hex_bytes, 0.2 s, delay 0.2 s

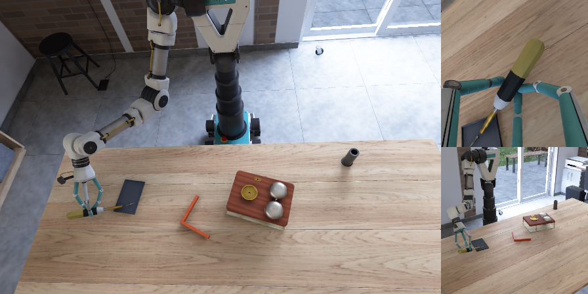R -622 999 295, -3 73 -68, -45 60 66, 18, tips 0 -25 198, 4 10 195, -4 10 195. Base. Camera 1808, -8 86 50, 100 9 0

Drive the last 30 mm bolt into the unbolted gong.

7DA7F380E800800800E63800800800800800800800800800800800800
